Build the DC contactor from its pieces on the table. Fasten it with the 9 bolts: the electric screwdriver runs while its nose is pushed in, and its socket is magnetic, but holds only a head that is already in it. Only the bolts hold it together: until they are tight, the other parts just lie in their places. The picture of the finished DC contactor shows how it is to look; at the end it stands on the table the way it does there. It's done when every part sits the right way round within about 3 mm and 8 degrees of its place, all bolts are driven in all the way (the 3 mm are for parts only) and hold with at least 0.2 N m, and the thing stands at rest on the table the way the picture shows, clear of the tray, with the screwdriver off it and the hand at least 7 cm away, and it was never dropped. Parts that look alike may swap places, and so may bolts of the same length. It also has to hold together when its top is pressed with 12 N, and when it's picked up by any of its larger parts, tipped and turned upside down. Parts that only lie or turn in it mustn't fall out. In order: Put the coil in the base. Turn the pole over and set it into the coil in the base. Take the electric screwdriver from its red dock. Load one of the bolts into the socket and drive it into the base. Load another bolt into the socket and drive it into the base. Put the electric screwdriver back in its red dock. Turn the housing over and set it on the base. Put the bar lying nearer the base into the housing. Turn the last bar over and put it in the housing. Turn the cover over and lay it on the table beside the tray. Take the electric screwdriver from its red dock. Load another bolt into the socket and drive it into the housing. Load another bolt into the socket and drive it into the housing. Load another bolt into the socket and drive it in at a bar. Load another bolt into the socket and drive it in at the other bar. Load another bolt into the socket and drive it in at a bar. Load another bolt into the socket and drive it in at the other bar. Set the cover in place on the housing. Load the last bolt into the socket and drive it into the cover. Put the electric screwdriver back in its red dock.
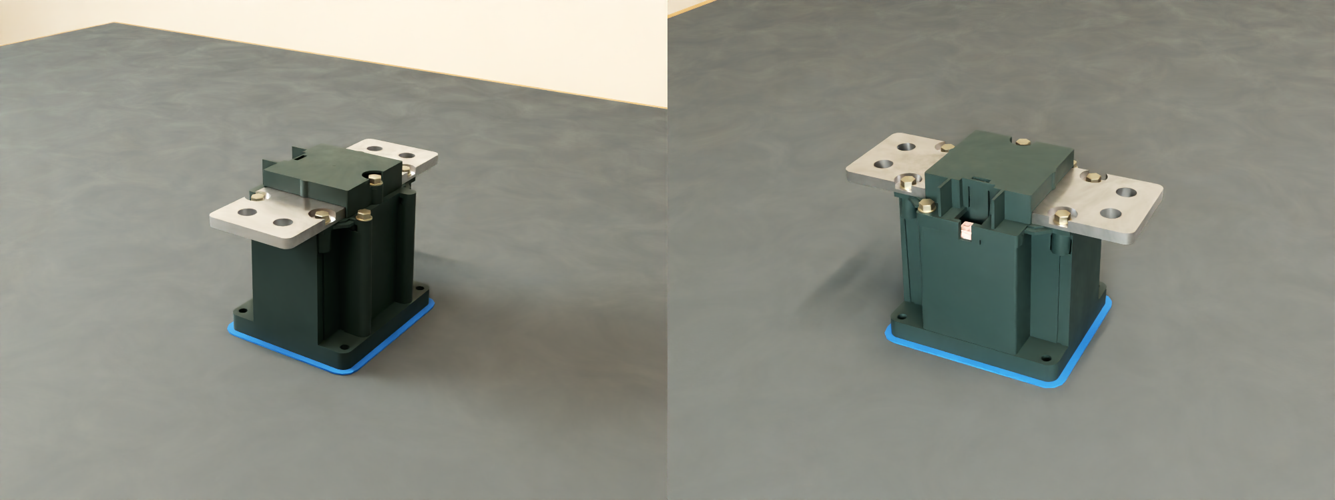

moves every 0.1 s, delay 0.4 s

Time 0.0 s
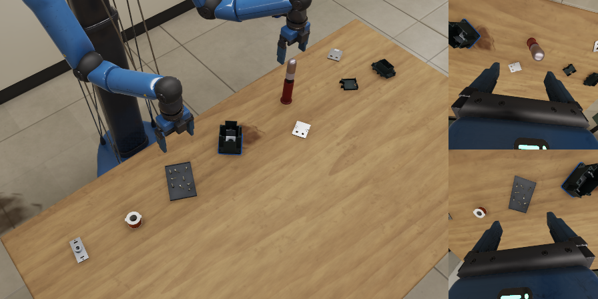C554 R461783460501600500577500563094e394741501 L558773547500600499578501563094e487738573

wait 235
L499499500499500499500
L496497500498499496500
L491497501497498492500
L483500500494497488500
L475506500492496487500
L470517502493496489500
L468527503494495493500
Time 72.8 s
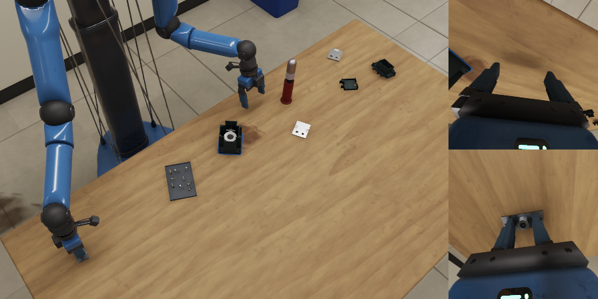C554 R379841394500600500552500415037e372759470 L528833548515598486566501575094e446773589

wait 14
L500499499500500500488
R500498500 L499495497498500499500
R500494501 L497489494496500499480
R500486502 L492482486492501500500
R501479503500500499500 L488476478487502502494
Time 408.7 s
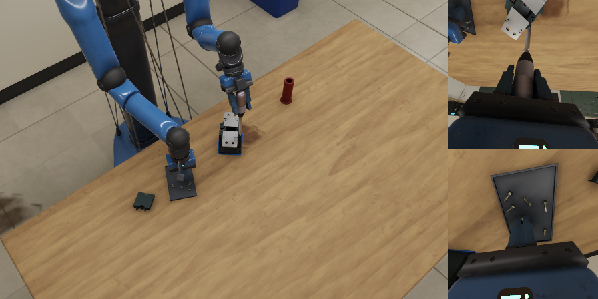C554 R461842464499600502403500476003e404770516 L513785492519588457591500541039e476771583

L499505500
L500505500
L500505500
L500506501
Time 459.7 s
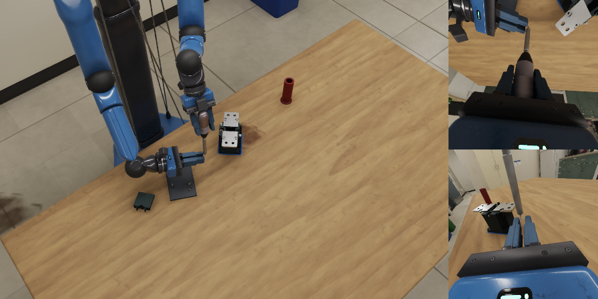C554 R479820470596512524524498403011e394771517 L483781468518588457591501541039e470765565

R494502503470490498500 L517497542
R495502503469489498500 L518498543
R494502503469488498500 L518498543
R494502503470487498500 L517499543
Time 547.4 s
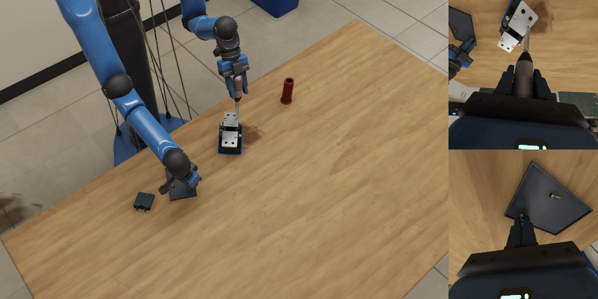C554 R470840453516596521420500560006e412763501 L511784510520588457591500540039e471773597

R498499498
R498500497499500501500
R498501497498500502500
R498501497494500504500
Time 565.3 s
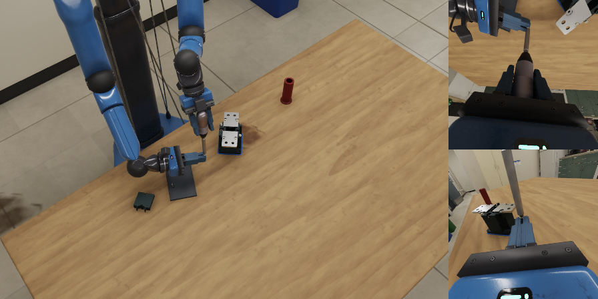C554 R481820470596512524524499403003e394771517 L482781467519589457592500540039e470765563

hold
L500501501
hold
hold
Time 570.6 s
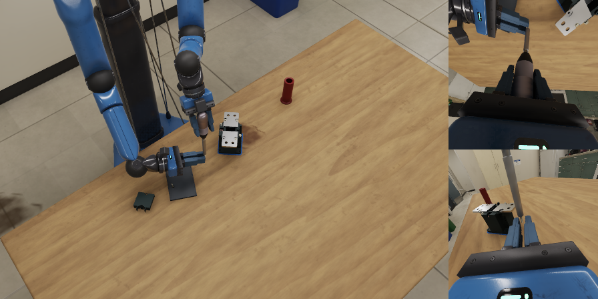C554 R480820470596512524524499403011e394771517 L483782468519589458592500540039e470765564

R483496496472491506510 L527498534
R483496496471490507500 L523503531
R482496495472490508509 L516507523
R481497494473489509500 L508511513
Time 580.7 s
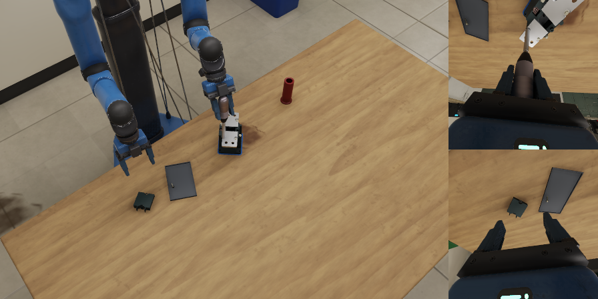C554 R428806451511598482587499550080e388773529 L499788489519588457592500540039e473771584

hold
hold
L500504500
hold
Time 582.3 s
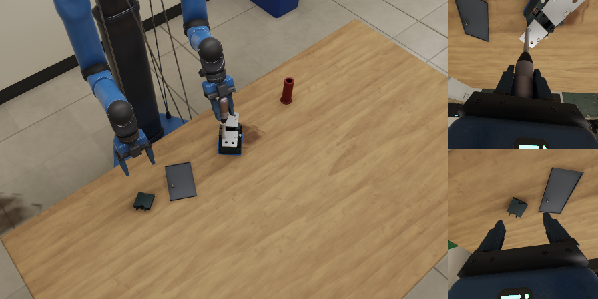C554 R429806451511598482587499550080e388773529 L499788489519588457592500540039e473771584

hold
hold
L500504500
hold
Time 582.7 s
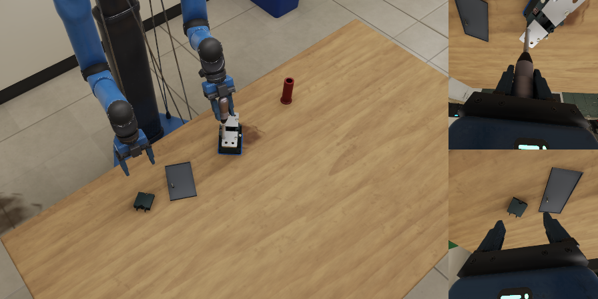C554 R428806451511598482587499550080e388773529 L499788489519588457592500540039e473771584

L500504500
hold
hold
L500504500
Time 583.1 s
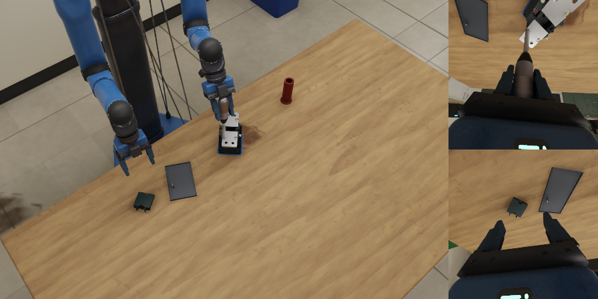C554 R428806451511598482587499550080e388773529 L499789489519588457592500540039e473771584

hold
L500505500
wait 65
R500500500500500500503
R501502499500498501500
R501503499500494501500
R501506498499487503495
R500509496498481505500
R500511495498475505500
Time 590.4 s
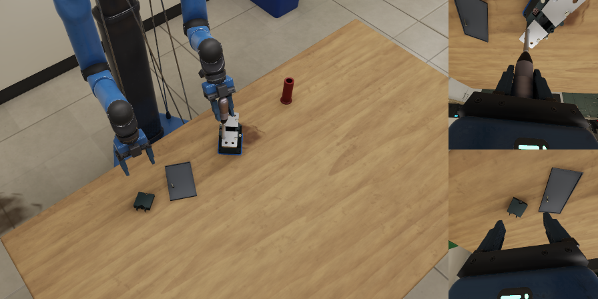C554 R428806451511598482587500550080e388773529 L499789489519588457592500540039e473771584

R500512495499471506500
R500512495499470507504
R500512495498470507500
R500512495498470506500
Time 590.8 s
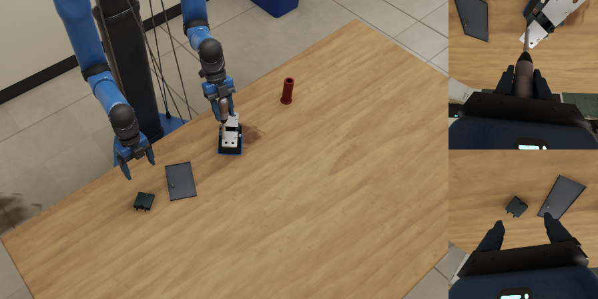C554 R429809449510598482572505569083e388773528 L499789489519588457592500540039e473771584

R500512495499470506500
R501513495499470506500
R501513495499469506497
R500513495499469507507
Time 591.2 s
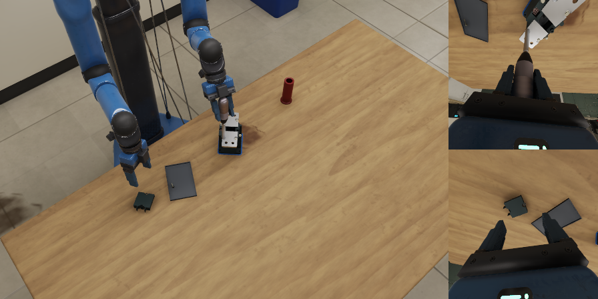C554 R429815447507598484533513594076e389773527 L499789489519588457592500540039e473771584

R500513495500470506500
R500513495500469506500
R500512495500469506500
R500512496500470505500
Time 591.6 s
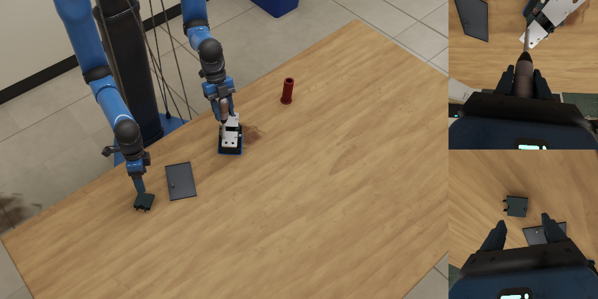C554 R429821445505599486485515598073e390772525 L499789489519588457592500540039e473771584

R500513495500469505500
R500513495501469506500
R500513495501470506500
R500512495501472505500
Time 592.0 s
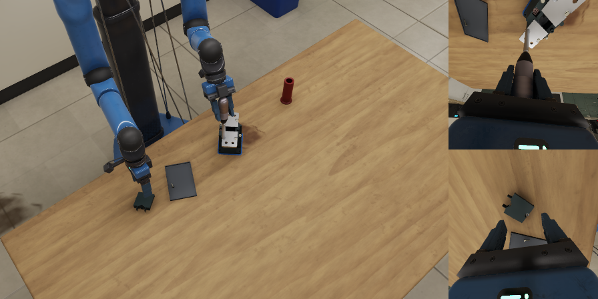C554 R429827443502599488440511579073e391772522 L499789489519588457592500540039e473771584

R500510495501474504500
R501507496501480503500
R501504498501488502500
R501502499500494501500
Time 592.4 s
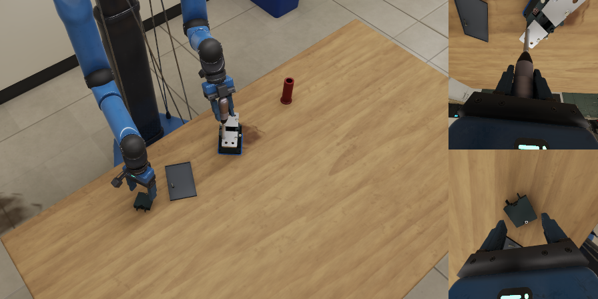C554 R429833441499599489410504543073e393772519 L499789489519588457592500540039e473771584

hold
hold
hold
R500500500
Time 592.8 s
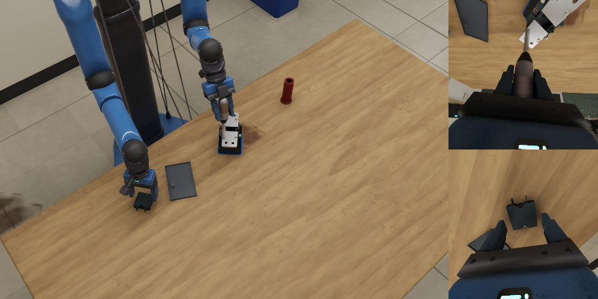C554 R429835440497599490402499519073e394771517 L499789489519588457592500540039e473771584

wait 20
R500502500
R500505500
R500508499
R501510498
R501508499
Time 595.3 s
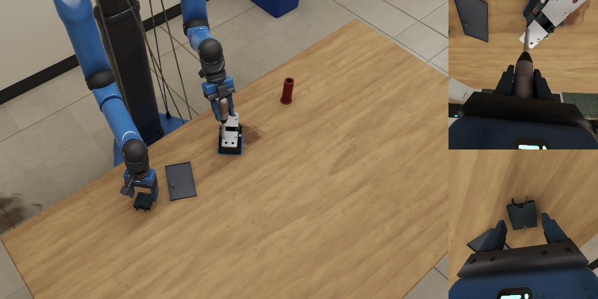C554 R429835440497599490402499518073e394771517 L499789489519588457592500540039e473771584

R500504499
R500502499
R500502500
R500502500
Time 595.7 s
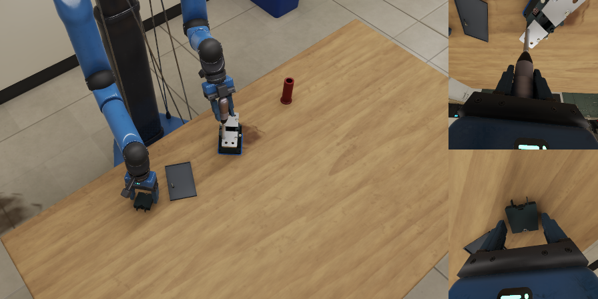C554 R429839440497599490402499518073e394771516 L499789489519588457592500540039e473771584

hold
hold
R500500500500500500460
R500500500500500500460
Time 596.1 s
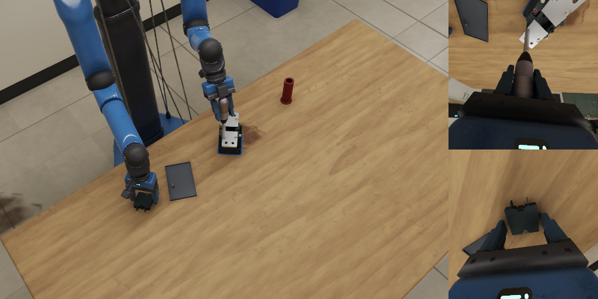C554 R429840440497599490402499518073e394771516 L499789489519588457592500540039e473771584

R500500500500500500460
R501500499500500500460
R501500499500500500490
R500500500500500500490
R500500500500500500490
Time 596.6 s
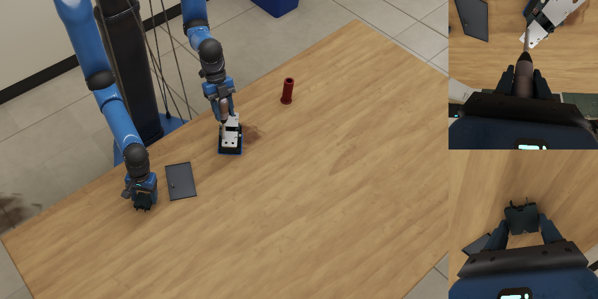C554 R429840440497599490402499518060e394771516 L499789489519588457592500540039e473771584

hold
hold
hold
hold
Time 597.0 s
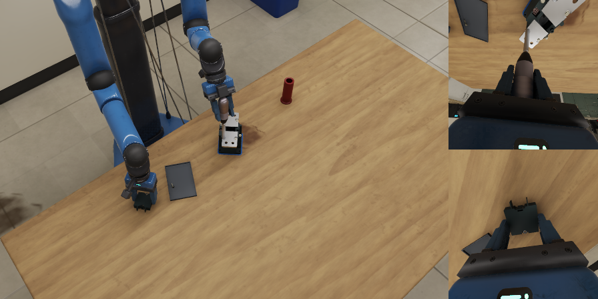C554 R429840440497599490402499518059e394771516 L499789489519588457592500540039e473771584

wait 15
R500499500 L500504501
R500497500 L500503501
R500492500 L500500500
R501485499 L500497500
R503478501500502499500 L500491501
R508473505499504498500 L500483501
R515473512498508497500 L502476504500499500500
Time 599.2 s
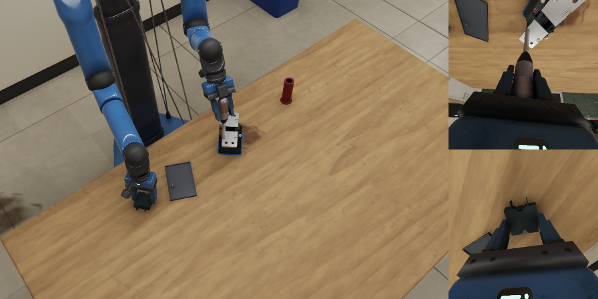C554 R429839440497599490402499518059e394771516 L499788489519588457592500540039e473771584

R525477519498512495500 L507477509500498500500
R532481524498515494500 L515483517499497500500
R536485527499517494500 L524491525499495500500
R538488530501518493500 L530497531500494500500
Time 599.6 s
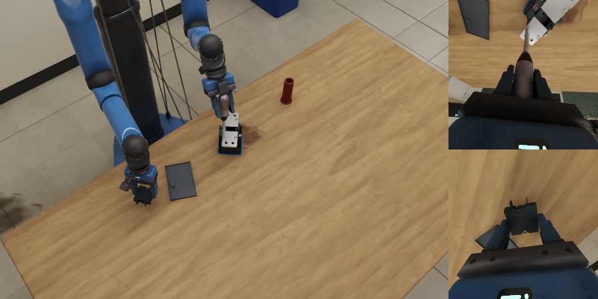C554 R432829441499599488403502523059e394771518 L499783489519589457592500540039e473771582

R538488530502518493500 L533500534500493499500
R538489530502518494500 L534502535500492499500
R538489530503518494500 L534502536500491500500
R538490530504518494500 L534502536501491500500
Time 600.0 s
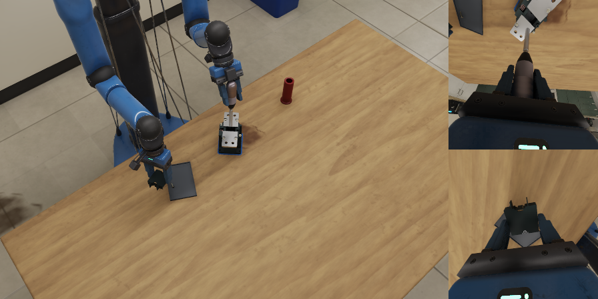C554 R446821452505599485412511545059e394772522 L508777497521588458589500545039e474771584

R537491530505518495500 L535502535501491500500
R537492531505519496500 L534502533501491500500
R537492531505520497500 L532501530501491500500
R537493531506520498500 L526500525501492499500
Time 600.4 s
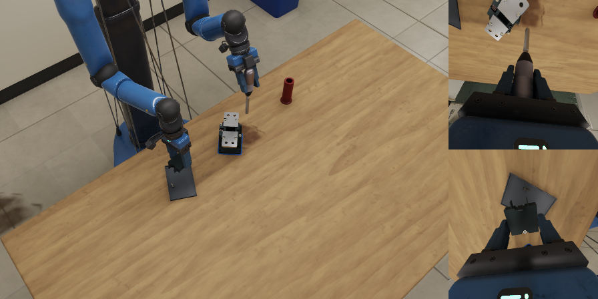C554 R463816465510599487429516569059e396772524 L523778513526588461583500556039e474772592

R537494531506520498500 L517500517500495499500
R536495531506521500500 L508500509500498500500
R537496531506522501500 L503499503
R536499530505521503500
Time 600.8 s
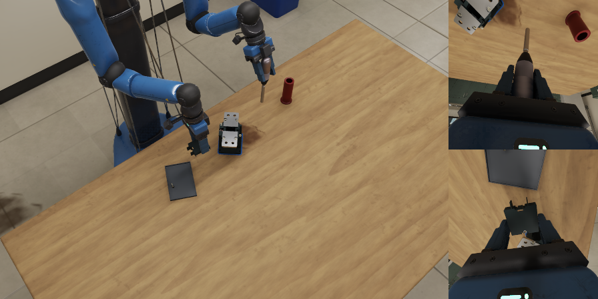C554 R480812479512599490454514587059e403771523 L538779527531589465575500567039e474773595

R532502528505519505500
R525506522504516505500
R515511515503510504500
R507512508502505503500
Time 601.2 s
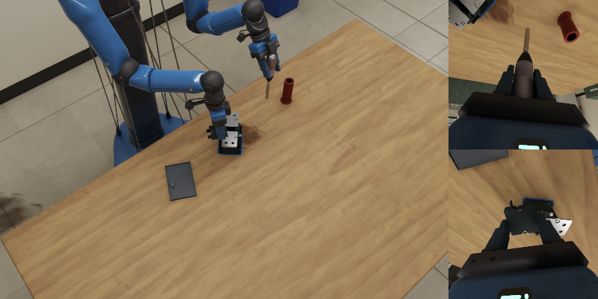C554 R497811493508600496484506599059e416767522 L541780531532589467572500569039e475773596

R502509503501502501500
R500505501
hold
R500500500
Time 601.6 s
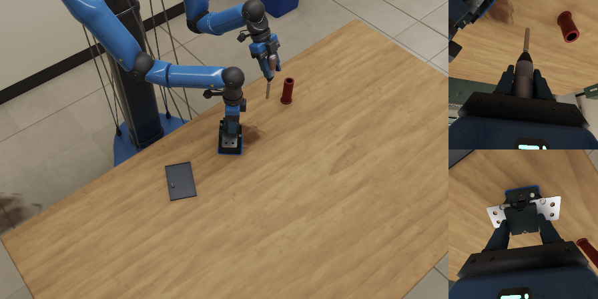C554 R506815502500600500504500600059e429761522 L542780531532589467572500569039e475773596

hold
hold
hold
hold
hold
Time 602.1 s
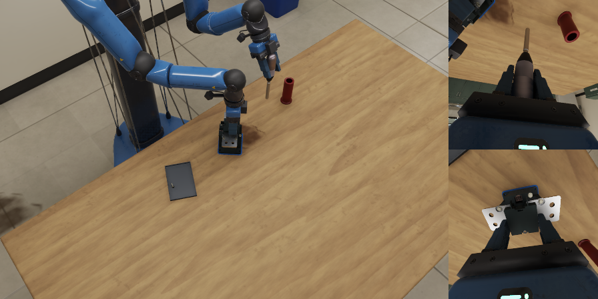C554 R507817502500600501505499600059e430761522 L541780531532589467572500569039e475773596

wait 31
R499500500
R499501500500500502500
R500502500500500504500
R500503500500500504500
R500503500500500503500
R500502500
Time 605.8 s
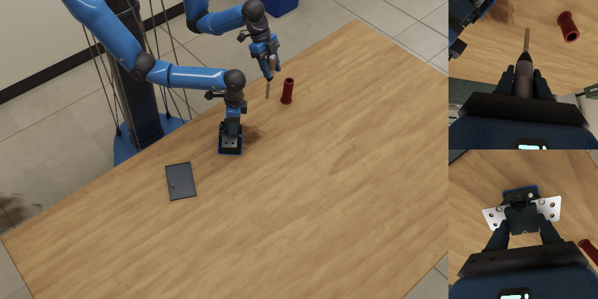C554 R507817502499600501505499600059e430761522 L541780531532589467572500569039e475773596

hold
R498501500
hold
R498500500
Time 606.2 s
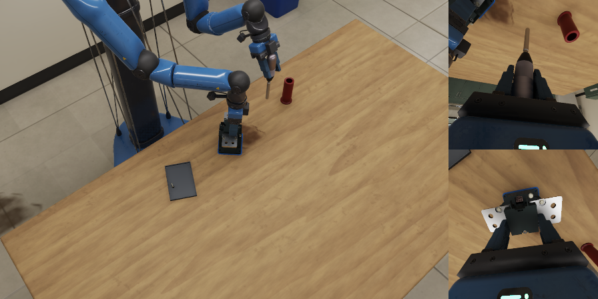C554 R507818502494600501505500600059e433759521 L542780531532589467572500569039e475773596

R498499500
R497500501
R497500501
R496500501
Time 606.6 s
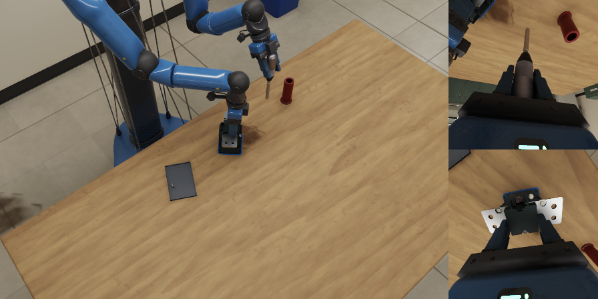C554 R506819502494600501505500600059e433759521 L541780531532589467572500569039e475773596

R496500500500500500500
R496500501500500498500
R496501501500500497500
R496503500500500498500
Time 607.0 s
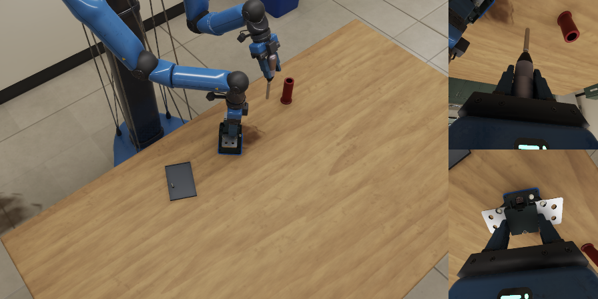C554 R506819502495600501505500600059e432760522 L542780531532589467572500569039e475773596

R497504500500500499500
hold
R499502501
R499501501500500500500
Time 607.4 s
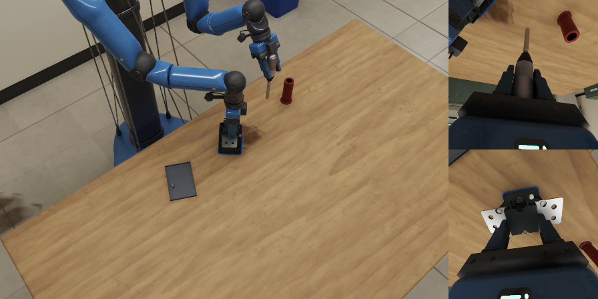C554 R506819502499600501505499600059e430761522 L542780531532589467572500569039e475773596

hold
hold
R499501500
hold
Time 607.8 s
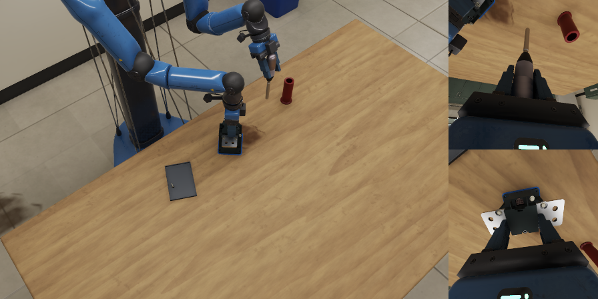C554 R506820502500600501505499600059e429761522 L541780531532589467572500569039e475773596

hold
hold
hold
hold
hold
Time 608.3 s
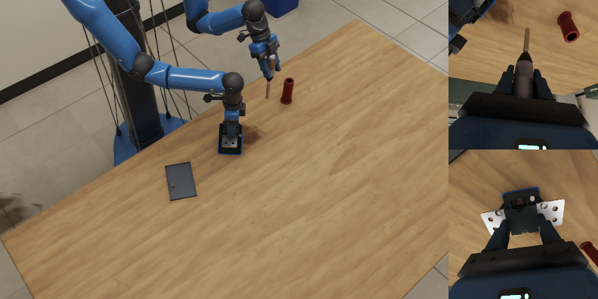C554 R506820502500600501505499600059e428762522 L541780531532589467572500569039e475773596

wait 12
R499501501500500500515
R499501501500500500508
hold
hold
hold
hold
hold
hold
